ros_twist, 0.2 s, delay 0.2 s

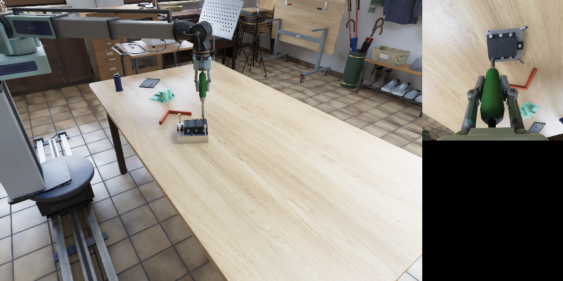R 680 -760 980, 0 0 -100, -87 49 0, 31. Base. Camera 128 -1711 1428, 44 71 -55, 85 -53 1

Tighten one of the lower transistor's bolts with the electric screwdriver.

twist: {linear: {x: 0.000, y: -0.004, z: -0.027}, angular: {x: 0.00, y: 0.00, z: 0.00}}
gripper: {position: 0.000}
cmd_vel: {linear: {x: 0.000, y: 0.000}, angular: {z: 0.00}}
